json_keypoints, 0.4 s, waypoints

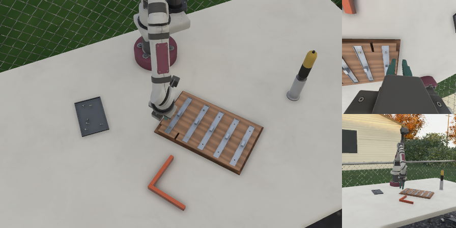R 312 -107 57, -34 13 -93, -80 -56 21, 17. Camera 942 -368 1071, -51 23 -83, 42 91 0
{"arm": {"points": [352.0, -123.0, 168.9, 326.7, -96.4, 53.1, 296.9, -117.3, 60.8]}}

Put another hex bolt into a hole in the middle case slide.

{"arm": {"points": [298.6, -316.7, 138.6, 271.5, -246.2, 43.4, 238.7, -263.2, 47.4]}}
